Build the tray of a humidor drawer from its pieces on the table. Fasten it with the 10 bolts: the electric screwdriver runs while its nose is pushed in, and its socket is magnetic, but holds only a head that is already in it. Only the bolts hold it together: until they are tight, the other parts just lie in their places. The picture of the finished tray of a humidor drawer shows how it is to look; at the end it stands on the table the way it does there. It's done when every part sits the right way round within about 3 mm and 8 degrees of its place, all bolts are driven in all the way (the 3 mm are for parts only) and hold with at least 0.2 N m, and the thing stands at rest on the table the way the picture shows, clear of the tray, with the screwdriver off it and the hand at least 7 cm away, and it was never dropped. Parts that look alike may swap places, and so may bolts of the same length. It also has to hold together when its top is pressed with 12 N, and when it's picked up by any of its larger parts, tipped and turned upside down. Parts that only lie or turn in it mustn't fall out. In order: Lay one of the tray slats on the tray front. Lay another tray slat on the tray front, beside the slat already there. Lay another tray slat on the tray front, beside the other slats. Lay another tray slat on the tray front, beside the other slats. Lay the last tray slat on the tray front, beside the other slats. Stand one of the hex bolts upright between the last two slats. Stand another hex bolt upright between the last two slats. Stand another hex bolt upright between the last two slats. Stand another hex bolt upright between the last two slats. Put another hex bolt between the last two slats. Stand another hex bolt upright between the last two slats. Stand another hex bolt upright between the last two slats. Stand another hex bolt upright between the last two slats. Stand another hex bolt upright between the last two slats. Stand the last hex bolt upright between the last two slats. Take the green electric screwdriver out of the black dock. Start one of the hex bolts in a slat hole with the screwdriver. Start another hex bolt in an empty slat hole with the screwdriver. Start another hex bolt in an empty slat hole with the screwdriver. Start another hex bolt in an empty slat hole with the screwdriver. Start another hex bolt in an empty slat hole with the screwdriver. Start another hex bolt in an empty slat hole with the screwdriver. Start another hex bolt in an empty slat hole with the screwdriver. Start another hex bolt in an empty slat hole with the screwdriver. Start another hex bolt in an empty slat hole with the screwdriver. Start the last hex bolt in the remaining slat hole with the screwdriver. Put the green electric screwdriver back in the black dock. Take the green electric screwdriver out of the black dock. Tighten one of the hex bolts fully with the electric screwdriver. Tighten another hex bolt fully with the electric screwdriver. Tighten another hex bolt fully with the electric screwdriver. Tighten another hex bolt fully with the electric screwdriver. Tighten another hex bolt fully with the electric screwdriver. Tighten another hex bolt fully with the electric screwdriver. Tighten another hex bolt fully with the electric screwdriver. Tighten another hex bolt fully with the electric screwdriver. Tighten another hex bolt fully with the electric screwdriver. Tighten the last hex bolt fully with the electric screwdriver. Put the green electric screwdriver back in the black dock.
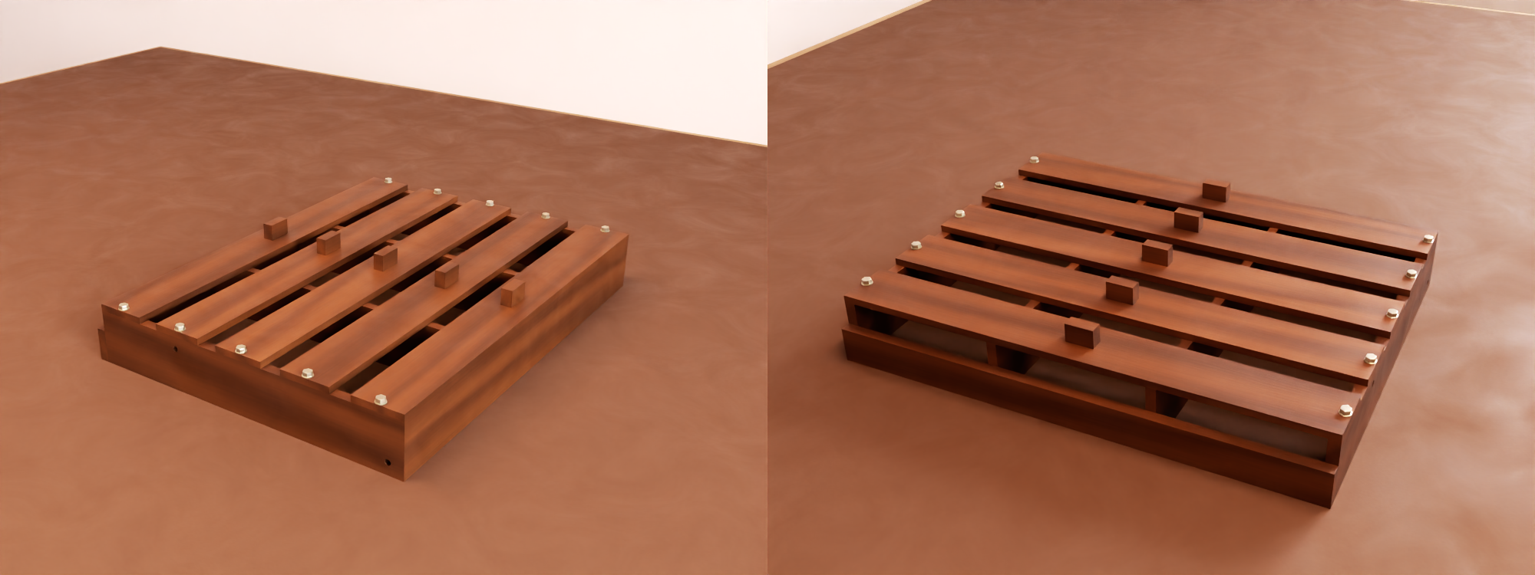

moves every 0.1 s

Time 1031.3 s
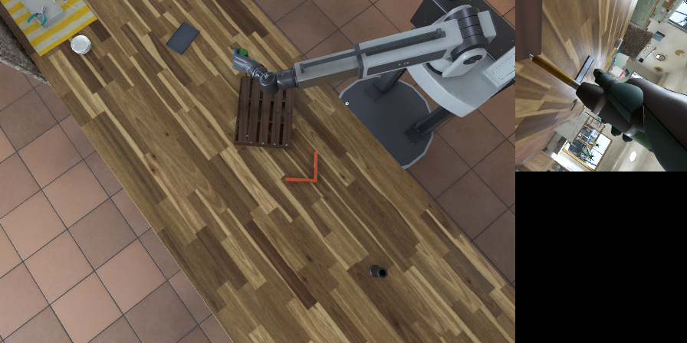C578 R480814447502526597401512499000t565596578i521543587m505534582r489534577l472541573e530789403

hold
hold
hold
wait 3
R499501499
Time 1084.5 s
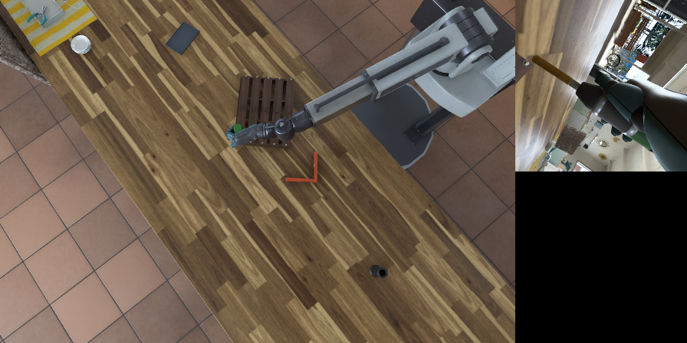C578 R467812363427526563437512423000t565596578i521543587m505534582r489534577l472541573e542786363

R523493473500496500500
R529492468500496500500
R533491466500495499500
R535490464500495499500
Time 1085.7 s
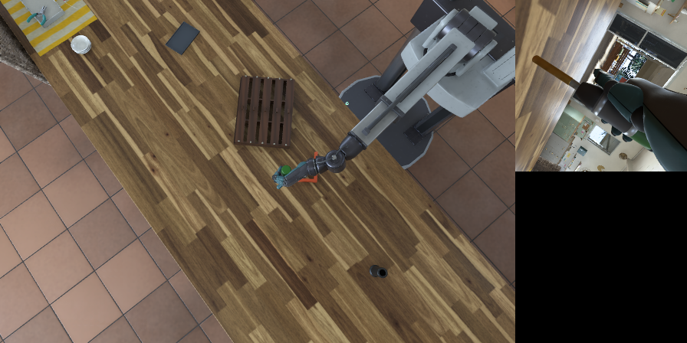C578 R510802318415526545456512411000t565596578i521543587m505534582r489534577l472541573e581778337

R535493463500495500500
R536493463500494499500
R536493464500494499500
R535493465500495499500
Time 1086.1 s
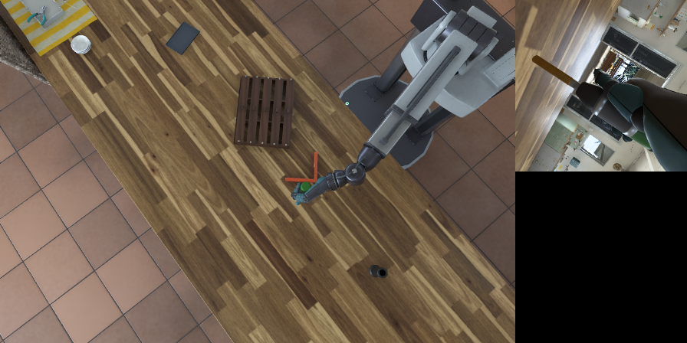C578 R525799301411526538464512408000t565596578i521543587m505534582r489534577l472541573e594775327

R535494465499495499500
R535495464499495499500
R536495463500494500500
R535496463500494500500
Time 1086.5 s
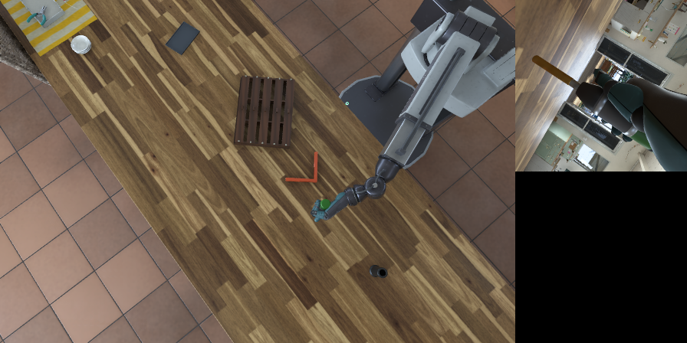C578 R541797285409526532471512405000t565596578i521543587m505534582r489534577l472541573e606773317

R535496463500494499500
R535497463500495499500
R535499464499495499500
R534500464499494499500
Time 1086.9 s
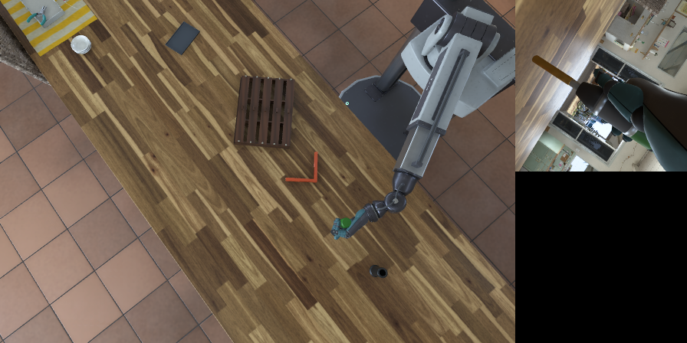C578 R557796269406526524478512403000t565596578i521543587m505534582r489534577l472541573e618773306

R534500464500494499500
R535500464500495499500
R535500463500495500500
R534499464500494500500
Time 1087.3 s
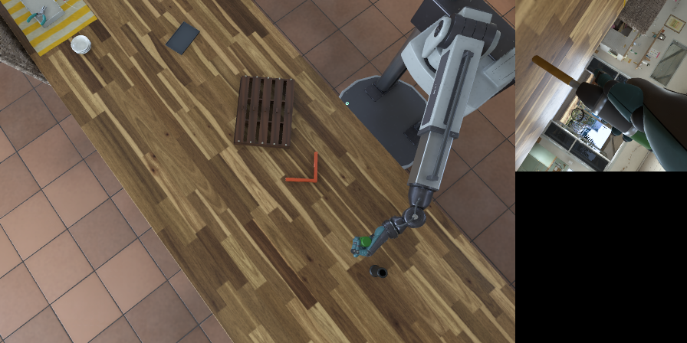C578 R572796253405526517486512402000t565596578i521543587m505534582r489534577l472541573e630773295

R534499464500494499500
R535499464499494499500
R535499464499494499500
R535500464500494499500
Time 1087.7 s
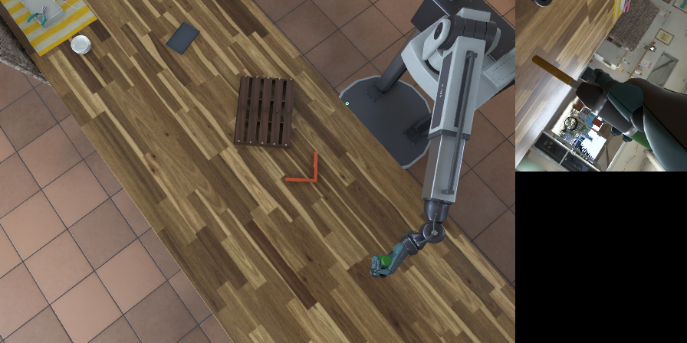C578 R587796237404526509494512401000t565596578i521543587m505534582r489534577l472541573e641773284

R533502466500495499500
R527506473500496499500
R519510481500496499500
R509513490
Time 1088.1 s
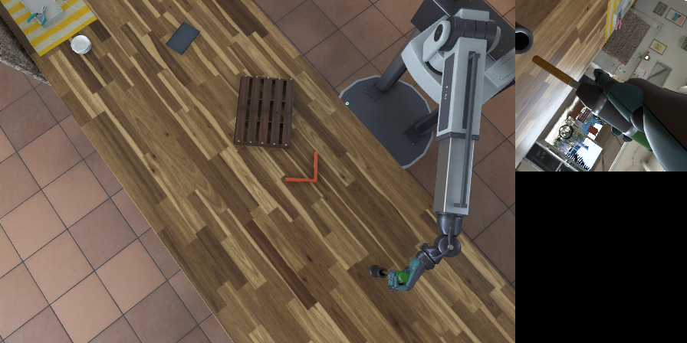C578 R599799225403526503500512401000t565596578i521543587m505534582r489534577l472541573e650775275

R502513498
R499507501
R499501501
hold
hold
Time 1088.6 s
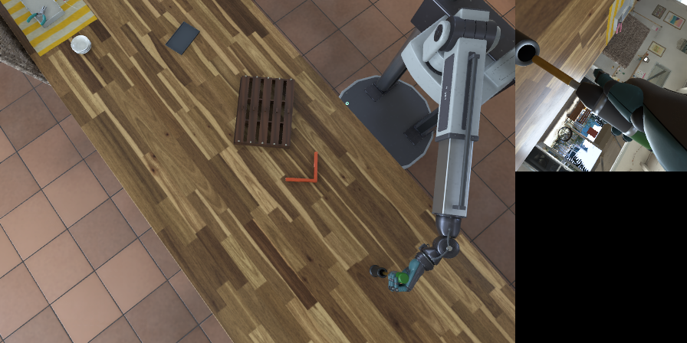C578 R600802224403526502501512401000t565596578i521543587m505534582r489534577l472541573e650779275

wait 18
R499500500
R500504501
R500509501
R500515501
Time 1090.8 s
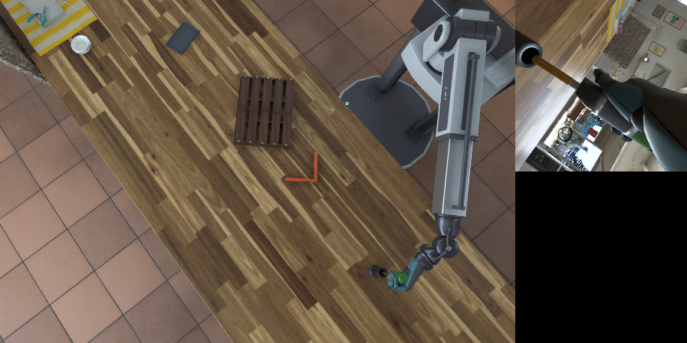C578 R600804224403526502501512401000t565596578i521543587m505534582r489534577l472541573e650780275

R500521501500500500500
R500524501
R499526501
R499525500
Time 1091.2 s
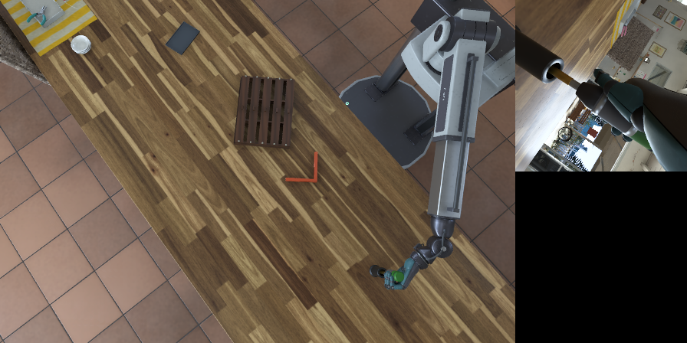C578 R600815224403525502501512401000t565596578i521543587m505534582r489534577l472541573e650789275

R499522500
R499517500
R499510501
R499505501
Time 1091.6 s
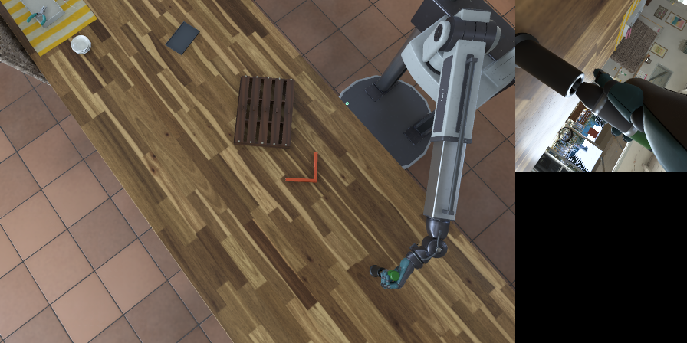C578 R600822224403525502501512401000t565596578i521543587m505534582r489534577l472541573e650796274

hold
hold
hold
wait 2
R499501500
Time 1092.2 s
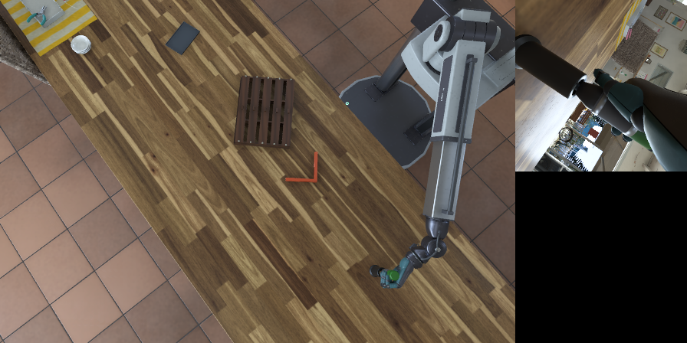C578 R600823224403526502501512401000t565596578i521543587m505534582r489534577l472541573e650796274

R499504500
R499505501
R499504501
R499503501
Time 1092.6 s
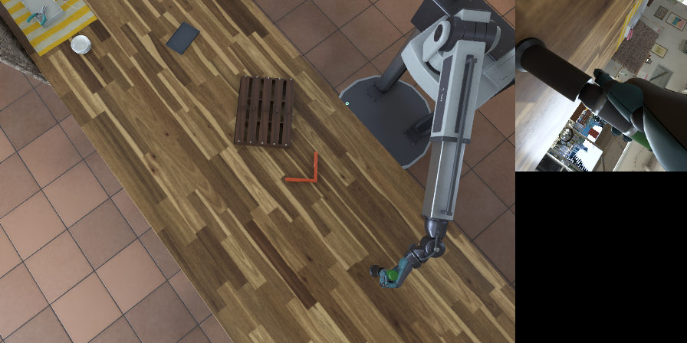C578 R600825224403526502501512401000t565596578i521543587m505534582r489534577l472541573e650798274

R500503500
hold
R499499501
hold
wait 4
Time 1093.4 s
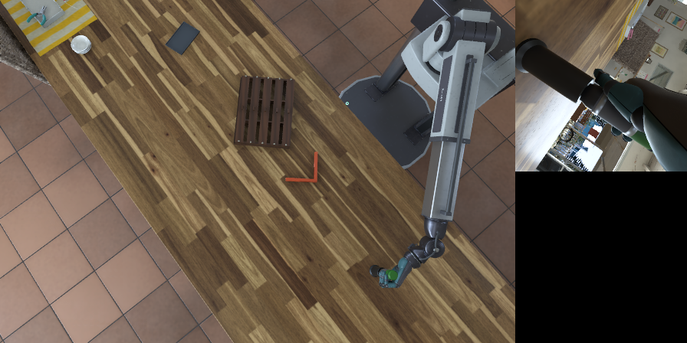C578 R600826224403526503500512401000t565596578i521543587m505534582r489534577l472541573e650799274

hold
R500499500500500500500
Ri500502501m500504503r500503504l500502504
Ri501519516m500525525r500520521l498515517
Ri502540521m500551533r498541531l496529521
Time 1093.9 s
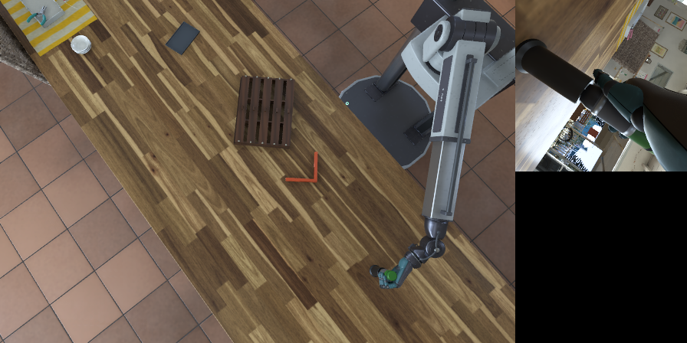C578 R600825224403525502500512401000t565596579i522553598m505547598r489544592l471549585e651799274

Ri502537517r498544526l496528516
Ri501523507m500529510r498533512
Ri500512501m500516502r499517503l498510502
Rt499500501m500509500
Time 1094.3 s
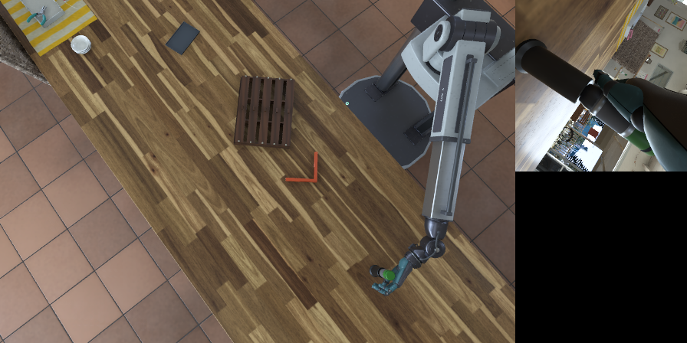C578 R600825224403525503500512401000t565596579i523586609m505589616r487585611l467574596e651799274

Ri500504500
Rr500501500
Rl500501500
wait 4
R503499502
R509497503
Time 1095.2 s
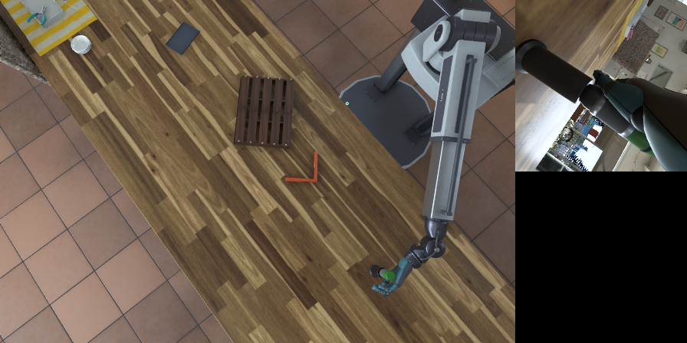C578 R601825224403525503500512401000t564596580i523588610m505593616r487587611l467577596e651799274

R517495501
R523493498
R528492493t501500500
R530492488
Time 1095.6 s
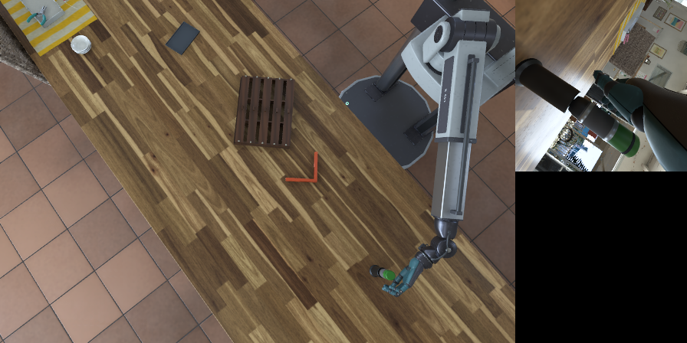C578 R611823223403525502500512401000t564596580i523588610m505593616r487587611l467577596e659796273

R531493486
R531494487
R532494489
R531493490
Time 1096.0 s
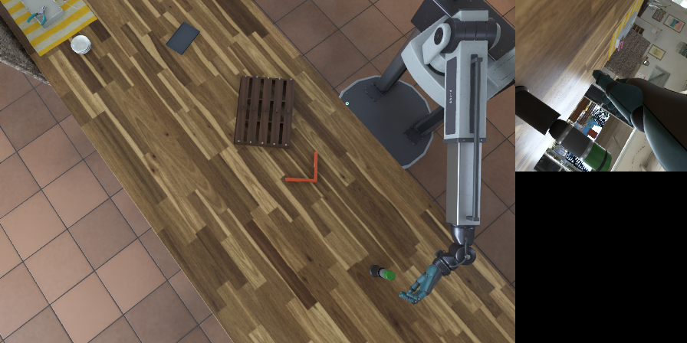C578 R624820218403525503500512401000t565596580i523588610m505593616r487587611l467577596e671794268

R526493493
R518495495
R509497497
hold
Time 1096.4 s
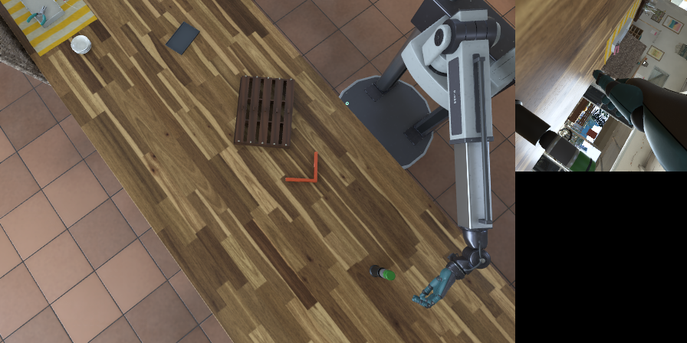C578 R633818215403525503500512401000t565596580i523588610m505593616r487587611l467577596e679792266

hold
hold
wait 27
R498499501500500498500
R497497501500501495500
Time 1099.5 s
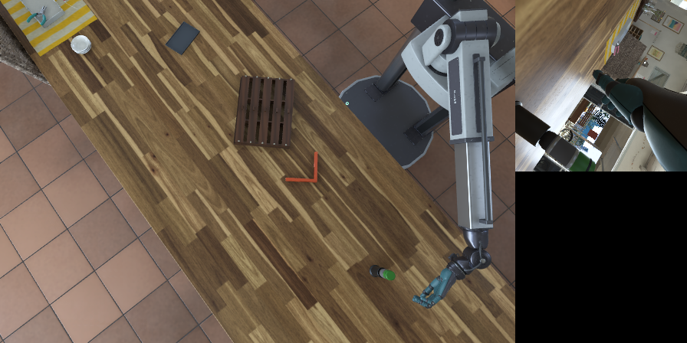C578 R633818216404527503501512401000t565596580i523588610m505593616r487587611l467577596e679792266

R494495501499503491500
R491493502499504486500
R488491502500505482500
R487490503500506478500
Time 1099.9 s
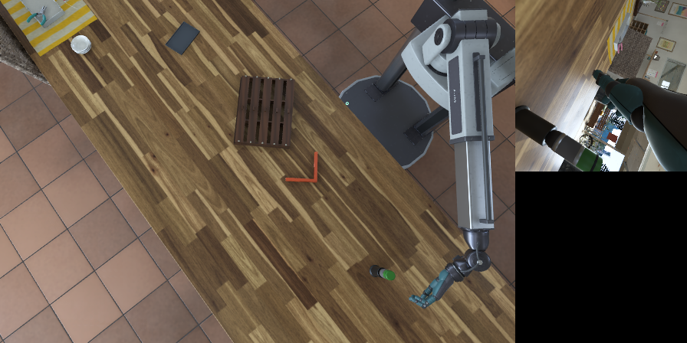C578 R630816216412547508497512401000t565596580i523588610m505593616r487587611l467577596e673783265

R486489503498506475500
R484488504498506474500
R483489504498505474500
R484490503497505475500
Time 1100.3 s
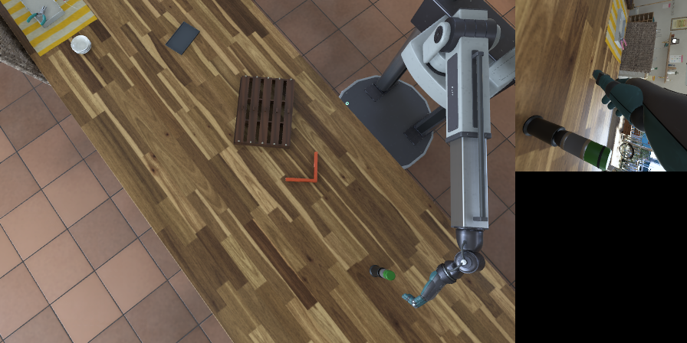C578 R625812218437576513493511401000t565596580i523588610m505593616r487587611l467577596e659768264

R484490504496505475500
R483491504496505474500
R483491505495505474500
R483492505494505475500
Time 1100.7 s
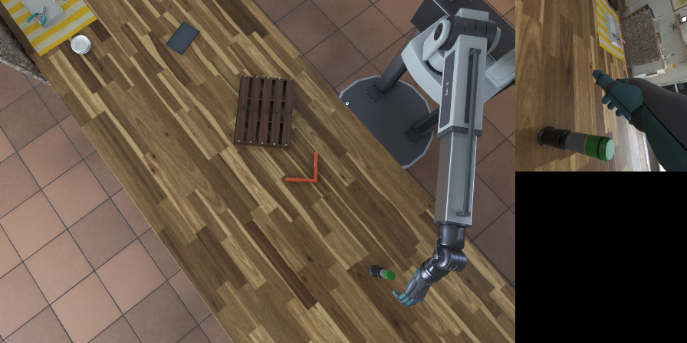C578 R619809220469595511489508401000t565596580i523588610m505593616r487587611l467577596e641759266

R483492505493504475500
R482494505493504474500
R482496505493504474500
R482497505492505475500
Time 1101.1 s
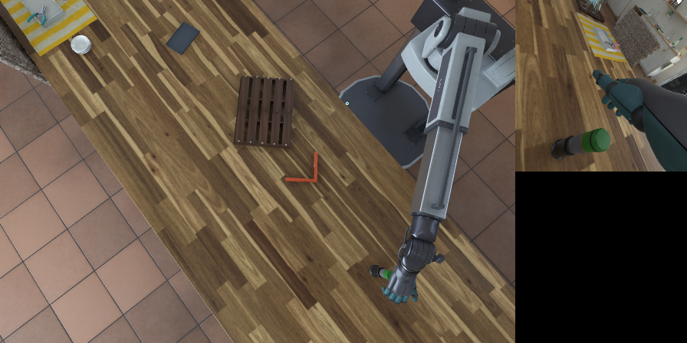C578 R614807221506600501485502401000t565596580i523588610m505593616r487587611l467577596e621756271

R482497506491505475500
R484499507490505476500
R484500507490505476500
R484501506490505476500
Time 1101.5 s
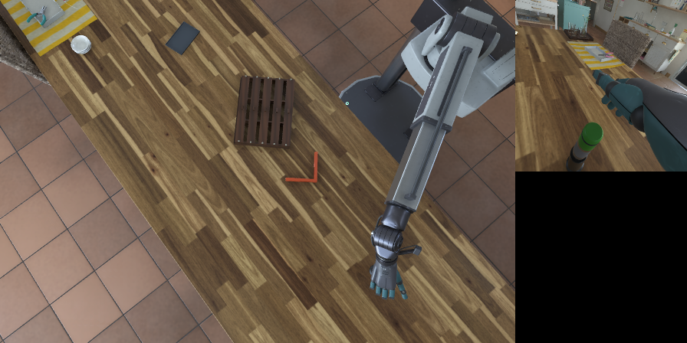C578 R608806223540591486478494403000t565596580i523588610m505593616r487587611l467577596e604761279

R485503506489505477500
R485504506488506477500
R485504506488507477500
R485504506488507477500
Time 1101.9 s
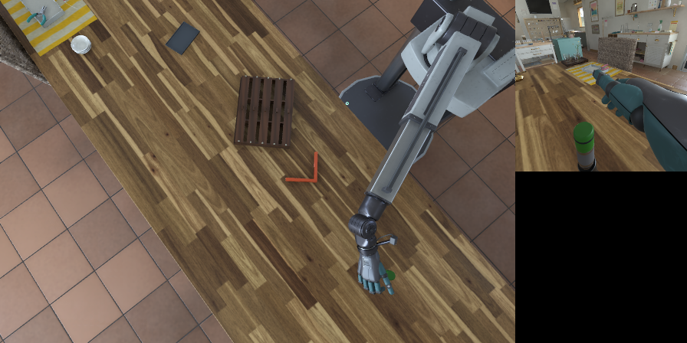C578 R603806224564569467466488407000t565596580i523588610m505593616r487587611l467577596e591773288

R486506507488507478500
R486507507487507478500
R486508507487508478500
R487508506487509478500
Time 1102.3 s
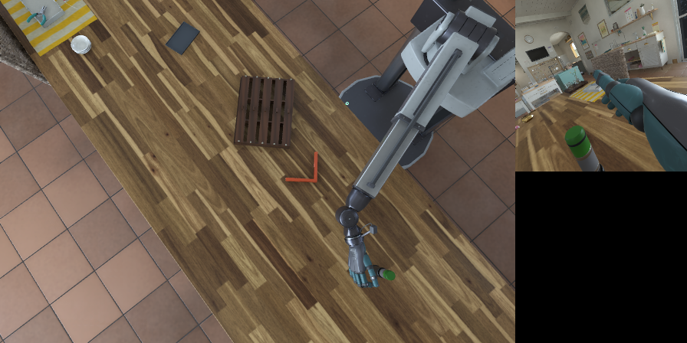C578 R598808227577538449452484414000t565596580i523588610m505593616r487587611l467577596e585789296

R488508506487509479500
R488509506488509479500
R490508505489508481500
R492507505490508484500
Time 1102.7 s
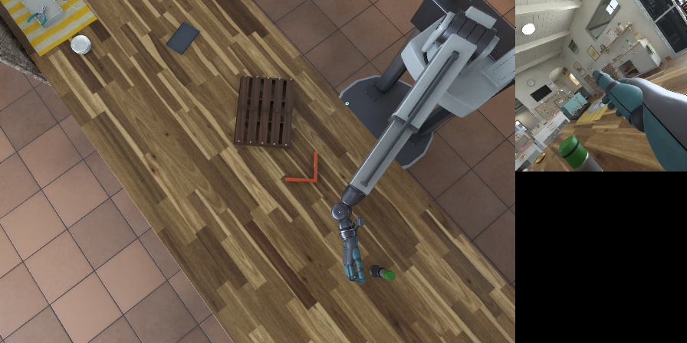C578 R593810228576506436437486424000t565596580i523588610m505593616r487587611l467577596e585805301

R494506504492506488500
R495504502495504491500
R496502501497502495500
R498500501499501498500
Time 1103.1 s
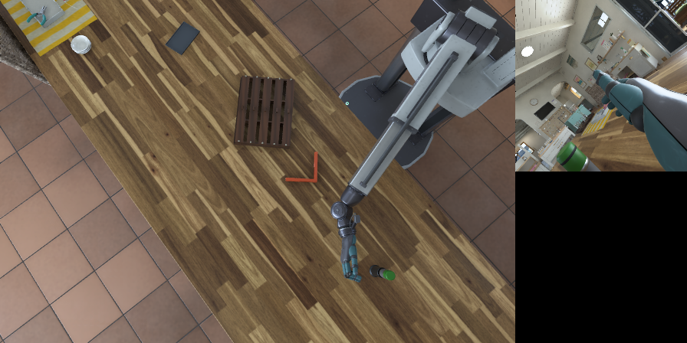C578 R591811229573494432431488428000t565596580i523588610m505593616r487587611l467577596e587813302

hold
hold
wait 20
R503500498
R508499495
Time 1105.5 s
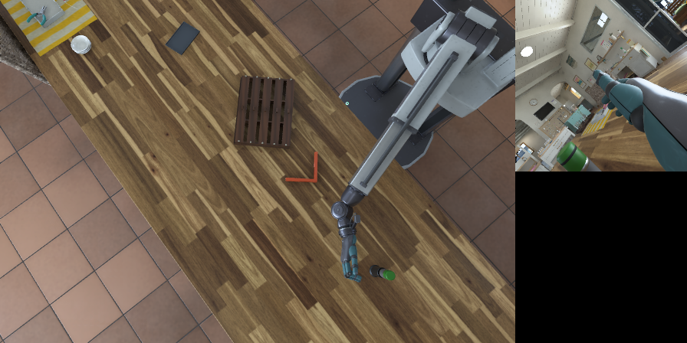C578 R592811229573494431431488428000t565596580i523588610m505593616r487587611l467577596e587813302

R514499492
R518498490
R521499489
R523499489
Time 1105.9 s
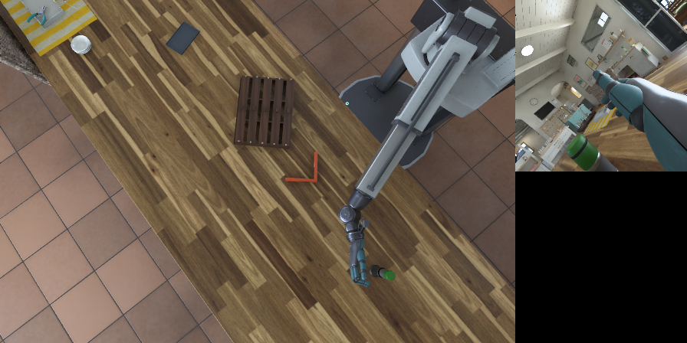C578 R600811224573494432431488428000t565596580i523588610m505593616r487587611l467577596e594812298

R523500489
R524500490
R524500492
R524500493
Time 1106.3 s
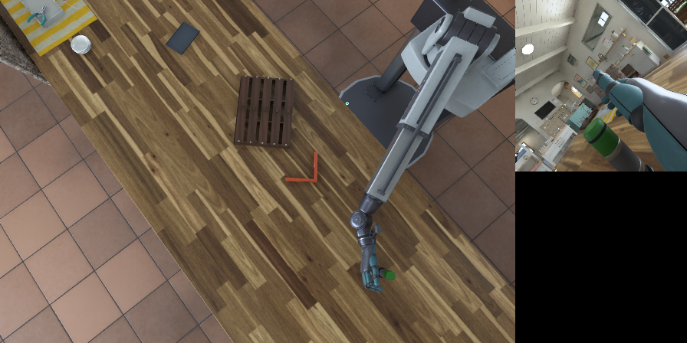C578 R610811220573494431431488428000t565596580i523588610m505593616r487587611l467577596e603812294

R525500494
R524501494
R521501494
R515500496
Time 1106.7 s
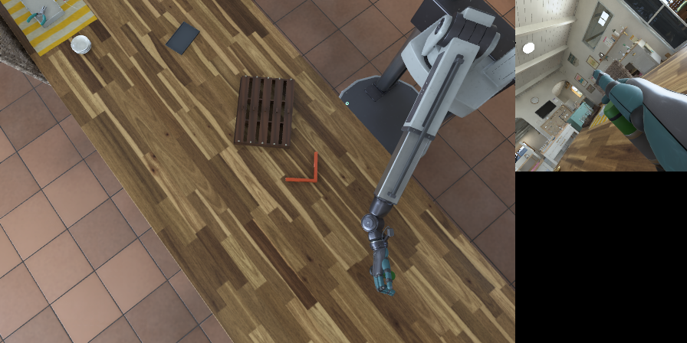C578 R620812217573494431431488428000t565596580i523588610m505593616r487587611l467577596e612813292

R510499498
hold
hold
Rt499500499i500498500m500497500r500498500l501498500
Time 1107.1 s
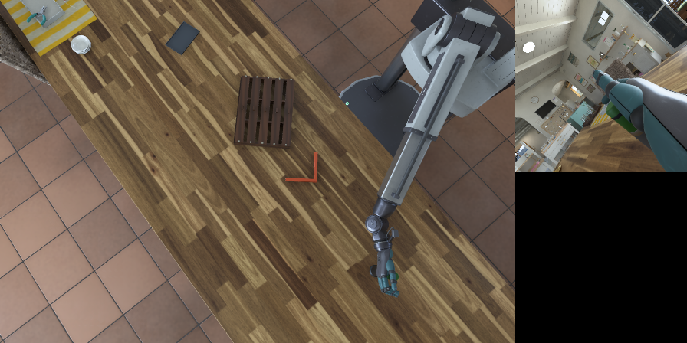C578 R623811217573494431431488428000t565596580i523588610m505593616r487587611l467577596e615812292

Ri500487498m500486498r501487497l502489498
Ri499485497m500483497r501485497l502487497
Ri499485496m500484496r501485496l502488497
Rt501500500i499486495m500485494r501485494l502488495
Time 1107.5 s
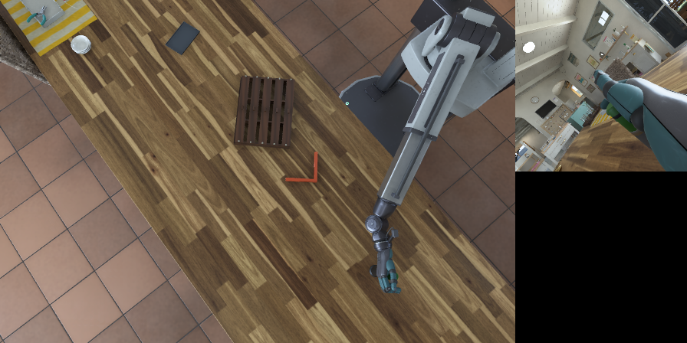C578 R623811217573494431431488428000t564596579i522573607m505576613r488572608l469564594e615812292

Ri500487494m500486493r500486493l502489495
Ri500497499m500497499r500497499l500498499
Rt498501500i500497498m500497498r500497498l500498499
Rt496502500i500497498m500496498r500497498l500498499
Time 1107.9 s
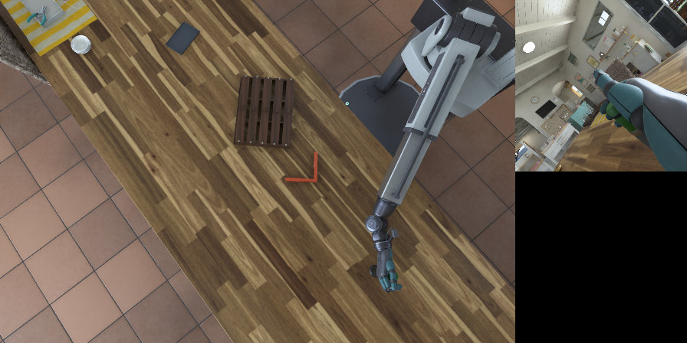C578 R623811217573494431431488428000t564596579i522563602m505565608r488561603l470556590e615812292

Rm500495497l500498498
Rt496501500i500495496m500494496r500495497l500497498
Rt497501499i500494495m500494495r501495496l500497498
Rt497501499i500494495m500494495r501495496l501497498
